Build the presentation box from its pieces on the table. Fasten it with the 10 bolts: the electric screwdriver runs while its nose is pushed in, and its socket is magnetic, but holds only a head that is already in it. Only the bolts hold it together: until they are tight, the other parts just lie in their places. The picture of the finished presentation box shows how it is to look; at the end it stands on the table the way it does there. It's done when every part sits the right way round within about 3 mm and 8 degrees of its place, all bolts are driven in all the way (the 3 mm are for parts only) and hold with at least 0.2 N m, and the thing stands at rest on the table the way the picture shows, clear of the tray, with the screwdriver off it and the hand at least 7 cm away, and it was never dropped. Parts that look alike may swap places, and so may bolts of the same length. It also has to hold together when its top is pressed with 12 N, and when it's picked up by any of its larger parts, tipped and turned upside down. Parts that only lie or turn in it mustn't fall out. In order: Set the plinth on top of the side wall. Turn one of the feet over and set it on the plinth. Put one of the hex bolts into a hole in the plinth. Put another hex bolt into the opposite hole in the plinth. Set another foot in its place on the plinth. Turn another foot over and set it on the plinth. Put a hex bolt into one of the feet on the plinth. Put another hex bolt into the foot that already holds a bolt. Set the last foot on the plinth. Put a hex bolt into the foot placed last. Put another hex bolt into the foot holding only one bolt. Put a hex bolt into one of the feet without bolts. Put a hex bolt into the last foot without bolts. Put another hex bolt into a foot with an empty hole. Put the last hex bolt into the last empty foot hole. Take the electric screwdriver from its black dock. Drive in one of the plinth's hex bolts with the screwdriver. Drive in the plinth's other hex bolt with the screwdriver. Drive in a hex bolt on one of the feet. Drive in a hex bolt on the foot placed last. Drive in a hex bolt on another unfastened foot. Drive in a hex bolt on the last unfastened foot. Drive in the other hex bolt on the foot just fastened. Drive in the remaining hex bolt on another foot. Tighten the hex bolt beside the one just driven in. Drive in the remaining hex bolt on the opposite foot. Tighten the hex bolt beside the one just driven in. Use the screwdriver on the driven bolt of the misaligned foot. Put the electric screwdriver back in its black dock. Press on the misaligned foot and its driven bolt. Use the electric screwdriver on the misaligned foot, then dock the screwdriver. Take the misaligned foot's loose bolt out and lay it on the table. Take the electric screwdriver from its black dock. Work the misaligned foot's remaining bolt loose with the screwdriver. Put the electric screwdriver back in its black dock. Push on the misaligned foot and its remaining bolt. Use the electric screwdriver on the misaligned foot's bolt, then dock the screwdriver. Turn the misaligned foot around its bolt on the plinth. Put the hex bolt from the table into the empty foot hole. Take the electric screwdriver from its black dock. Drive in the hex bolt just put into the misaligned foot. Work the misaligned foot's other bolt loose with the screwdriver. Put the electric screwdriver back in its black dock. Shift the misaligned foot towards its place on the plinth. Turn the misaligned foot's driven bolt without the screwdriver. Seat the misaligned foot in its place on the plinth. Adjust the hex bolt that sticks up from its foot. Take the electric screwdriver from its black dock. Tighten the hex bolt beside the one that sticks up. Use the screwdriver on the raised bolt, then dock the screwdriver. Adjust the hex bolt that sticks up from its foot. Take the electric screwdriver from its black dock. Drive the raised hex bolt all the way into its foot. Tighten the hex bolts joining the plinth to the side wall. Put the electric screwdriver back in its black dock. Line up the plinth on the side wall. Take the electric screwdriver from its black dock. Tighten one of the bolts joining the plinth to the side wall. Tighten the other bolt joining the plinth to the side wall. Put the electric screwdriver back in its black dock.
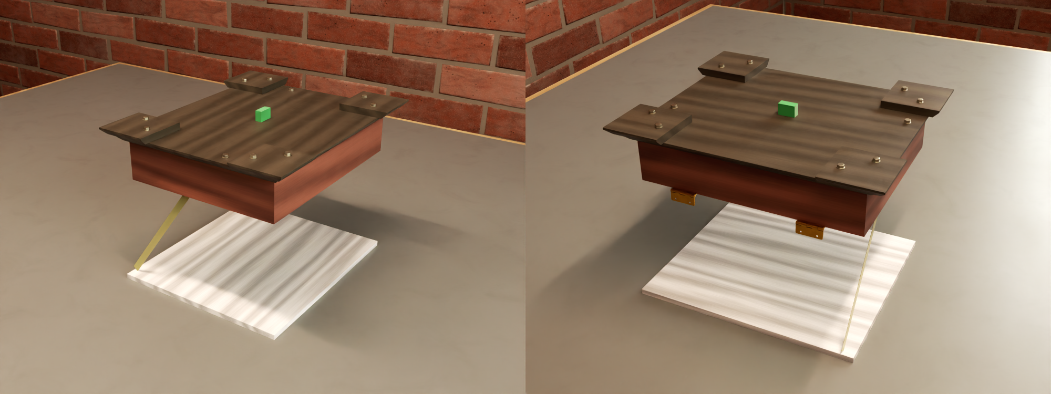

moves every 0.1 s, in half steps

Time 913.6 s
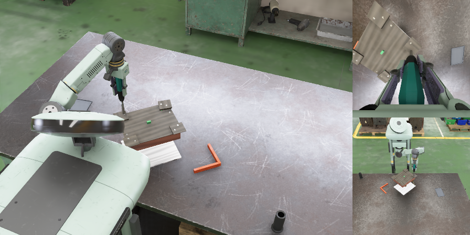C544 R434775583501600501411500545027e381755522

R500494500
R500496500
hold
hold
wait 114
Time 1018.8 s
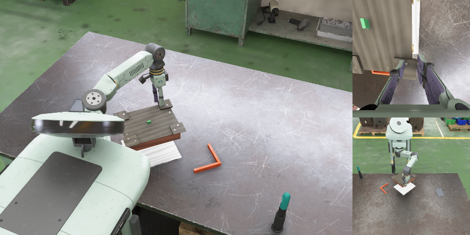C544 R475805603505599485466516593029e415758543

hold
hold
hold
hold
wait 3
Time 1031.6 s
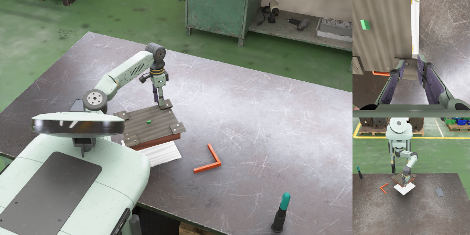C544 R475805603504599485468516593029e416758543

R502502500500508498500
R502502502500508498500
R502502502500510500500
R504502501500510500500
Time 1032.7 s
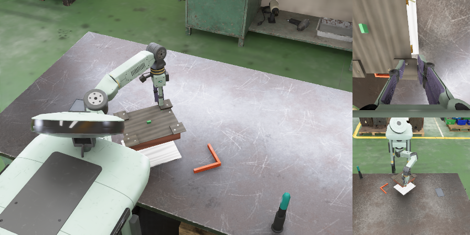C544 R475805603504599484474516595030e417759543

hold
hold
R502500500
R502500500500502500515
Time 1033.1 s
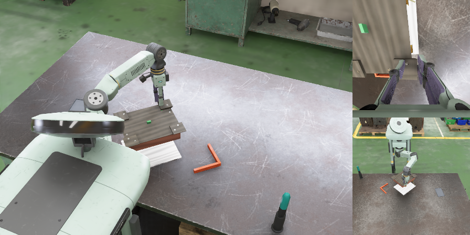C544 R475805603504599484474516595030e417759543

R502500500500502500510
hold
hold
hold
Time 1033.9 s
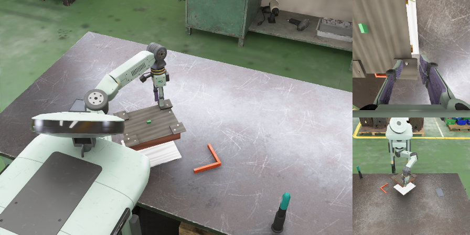C544 R476805603503599484475516596040e417759543

hold
hold
hold
hold
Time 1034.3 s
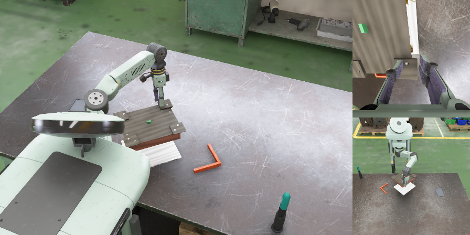C544 R476805603503599484475516596040e417759543

hold
hold
hold
hold
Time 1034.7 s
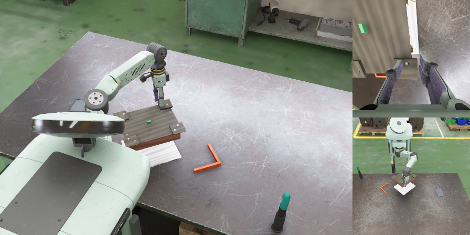C544 R476805603503599484475516596040e417759543

hold
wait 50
R500492500
R502482498
R509472490502504498500
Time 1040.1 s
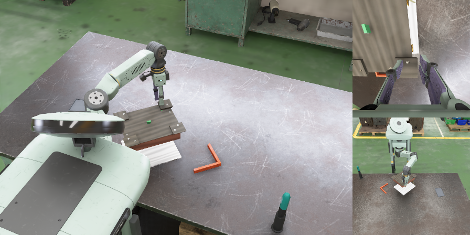C544 R476803603504599484475516596040e417758543

R517470481502508498504
R531470466502514498500
R543476452502520498500
R558484435502526498500e499492496
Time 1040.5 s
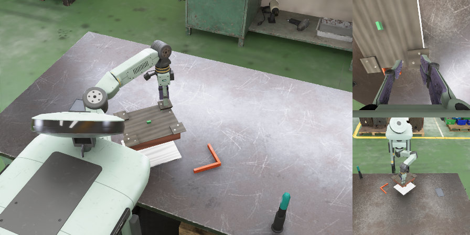C544 R483797595504599486487515598044e417755542

R568492425504528497500
R574496420504530497500
R572496423503530495500
R572498423501530496500
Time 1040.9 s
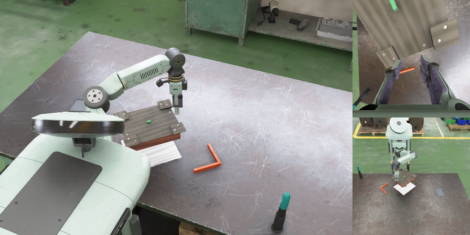C544 R497797578503599488508512599044e418753541

R572498423501530496500
R574498420502532498500
R573498418504532497500
R572498421504530497500e540500507
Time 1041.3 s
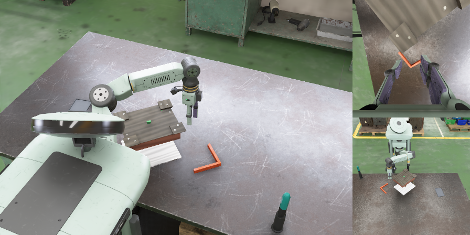C544 R512796562502599490530509595044e425751542

R570496421501530496500
R571496419501532496500
R573496418502532498500
R572498421504530497500
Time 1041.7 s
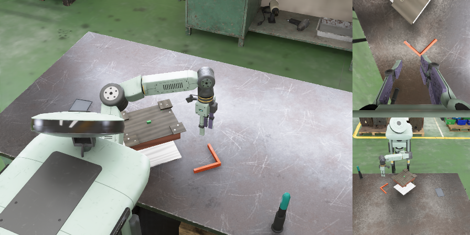C544 R527795545502600491551507586044e436750542

R570498423504530497500
R570498423502530498500
R574498420502530498500
R574500420502530498500e578504491
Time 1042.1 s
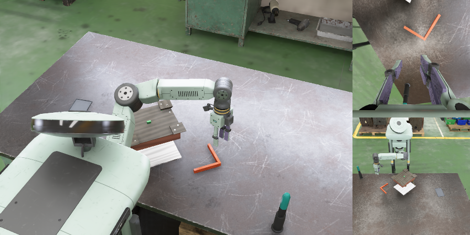C544 R542795528501600493568504573044e450749541

R572500421504530497500
R572498421504530497500
R572496421504532497500
R574496420502532498500
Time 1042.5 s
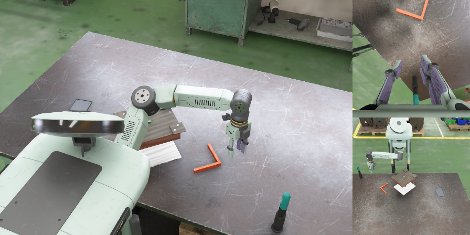C544 R556795512501600495583502556044e467749536

R575498418502532498500
R572498421502530500500
R572498421504530499500
R572498423504530497500
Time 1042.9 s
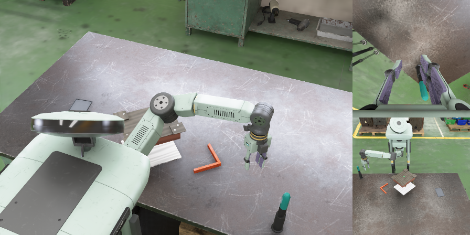C544 R571794495500600497593502537044e485750527

R570498425504530497500
R570498423502530498500
R571498419502532500500
R570500421504530499500
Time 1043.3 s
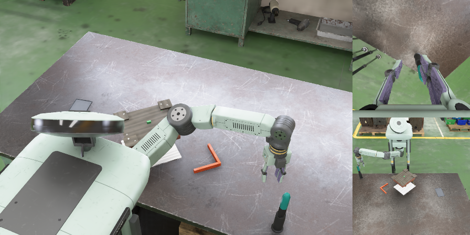C544 R586794479499600498599501515044e501751513

R564500426504528497500
R553502440502524498500
R541504454502518498500
R524508476502510498500
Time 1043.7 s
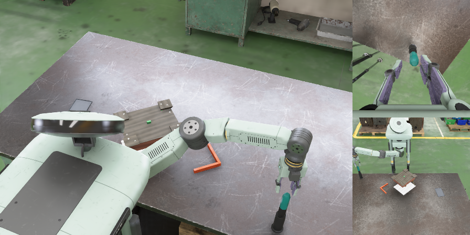C544 R595794467499600500600501500044e512754498

R514506487
hold
R502500500500500500500
hold
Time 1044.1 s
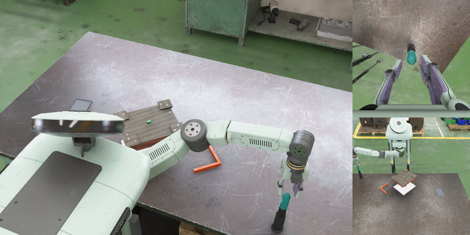C544 R597795466500600500600500499044e514754496

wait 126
R500502500
R500508500
R502518502
R502528502
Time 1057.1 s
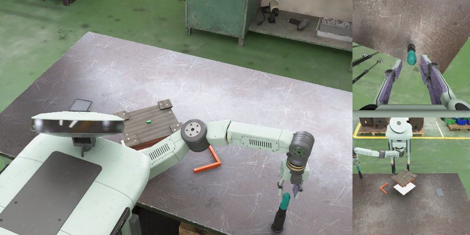C544 R597797466500600500600500499044e514755496

R502538502
R500550500
R500560500
R500562500
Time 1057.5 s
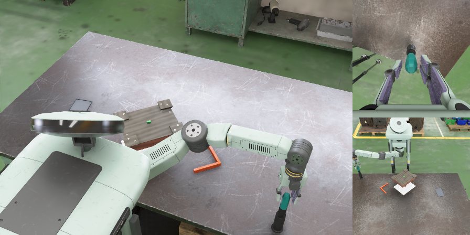C544 R597805466500600500600500499044e514759499

R500560500
R500558500
R500550502
R500540500
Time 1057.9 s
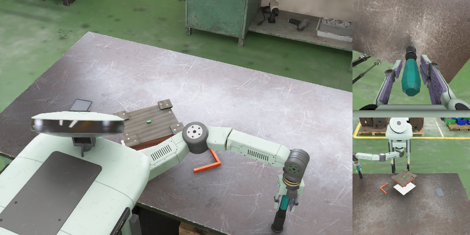C544 R597819467500600500600500499044e514764502

R500526500
R500516500
R500508500
hold
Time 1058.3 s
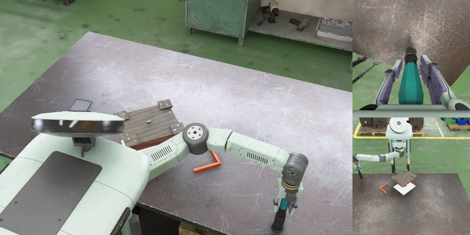C544 R597823466500600500600500499044e514766503

hold
R500500500500498500460
R500500500500500500460
R500500500500500500460
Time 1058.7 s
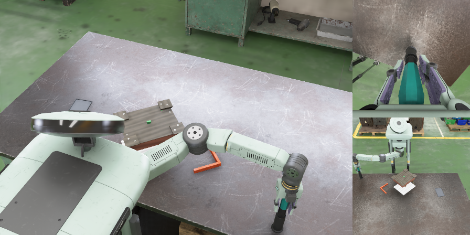C544 R597823466500600500600500499033e514766503

R500500500500500500466
hold
hold
hold
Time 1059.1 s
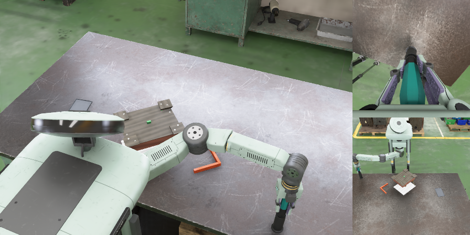C544 R597823466500600500600500499027e514766503

hold
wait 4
R500494500
R500484500
R500464500
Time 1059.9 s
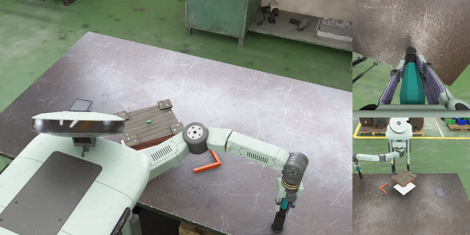C544 R597821466500600500600500499027e514766503

R500446500
R500436500
R500434500
R500432500
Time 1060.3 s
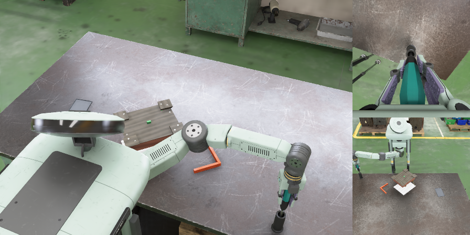C544 R597808467500600500600500499027e514761500

R500432500
R493438505500512500500
R486448515500530500500
R471460533500552500500
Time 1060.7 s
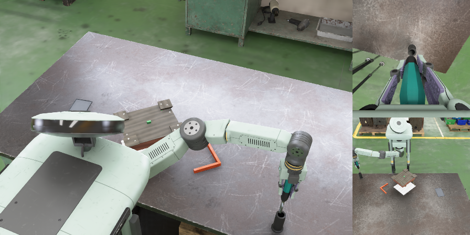C544 R595797468500600500599500486027e513755499

R457470548500572500500e467496554
R444480564500580500500
R437484572500578502500
R432486577500566502500
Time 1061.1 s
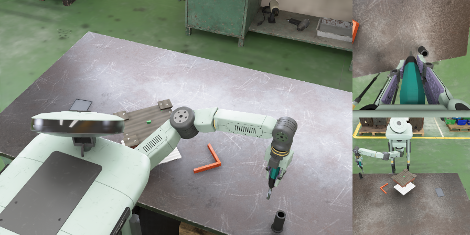C544 R584793482500600500578500437027e504754512

R426486580500562502500
R425486582498554502500
R426486580498550502500
R427484582500546502500
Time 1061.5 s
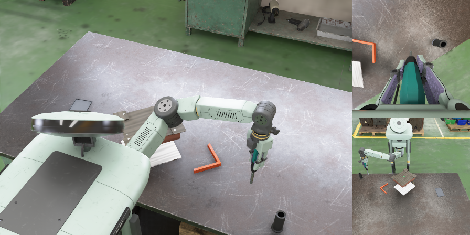C544 R569790498501600500548500412027e489755527

R427482582500544502500
R426482580500542502500
R426486580498540502500
R428486579500540502500
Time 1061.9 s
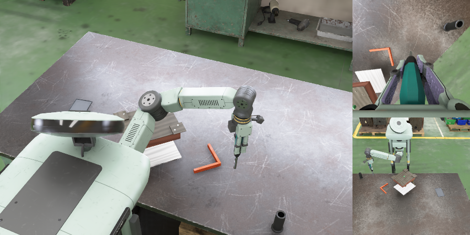C544 R554787514500600500521499402027e474756537

R429486581500540502500e422498530
R427484582500540500500e419492522
R428484579500536500500
R426482580500538502500e421488512
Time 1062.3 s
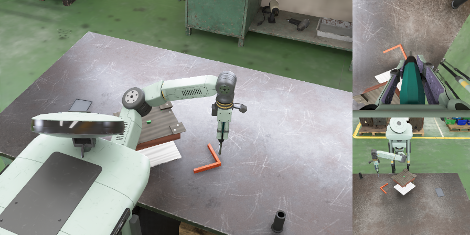C544 R539784531501600500493500400027e457756542

R428480579500538502500e426482507
R428478579500538502500
R430474579500540500500e440498504
R432472579500538500500e442482496
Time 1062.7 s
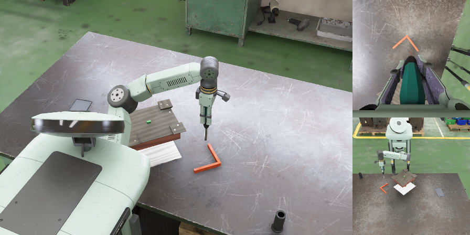C544 R525779548501600499465500406027e443754544

R432466577500538500500
R430468575500540502500
R430472577500542502500e456486491
R426478580502544502500e455482487
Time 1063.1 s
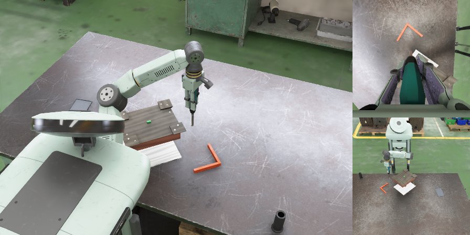C544 R511773564500600499440499420027e433752543

R426482580502546500500
R428490579500548500500e467506498
R430496579500550500500e471500497
R428498579502558500500e475496494
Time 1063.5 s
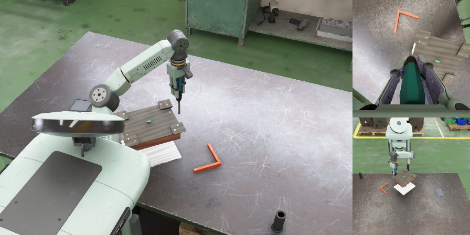C544 R496772581501600499416500445027e426751542

R430498577502566500500e481496495
R432498577500578502500e489496496
R439498571500588502500e497494496
R451496557502588500500
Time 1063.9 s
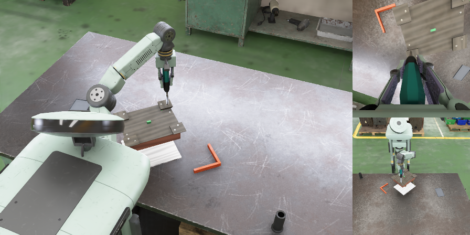C544 R484772594500600498400500490027e423750541

R463494543502586500500e504494497
R476494526502570502500
R489496516502548502500
R495496507502528500500
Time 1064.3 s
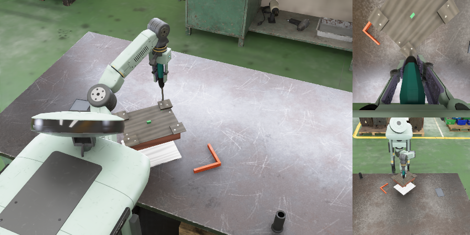C544 R478771601500600499409500541027e424750541

hold
R500498500500502500500
hold
hold
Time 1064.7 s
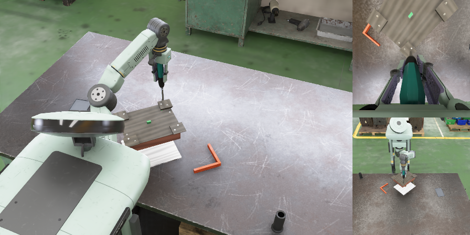C544 R478771602500600499410500543027e424750541

hold
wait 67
R497500496
R497504494500500502500
R494508491
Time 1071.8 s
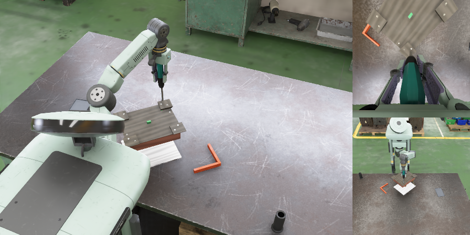C544 R477771601500600500410500543027e423750541

R496510489498500502500
R494510491
R497510494498500502500
R500508498
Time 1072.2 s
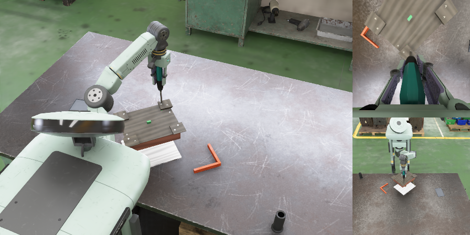C544 R476774599498600499410499543027e421751541

R502506500
R500504500
hold
R498502498
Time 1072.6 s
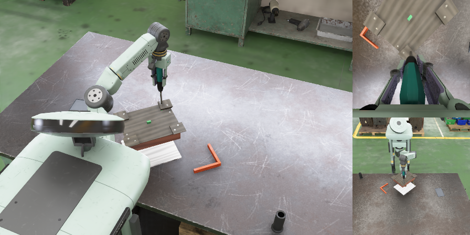C544 R476775599498600499410499543027e421752541

R500504500
R500504500
hold
hold
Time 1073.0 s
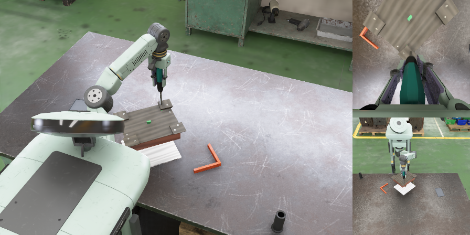C544 R476776599498600499410499543027e420752542

hold
hold
R500500500500492500500
R502500500500474500500
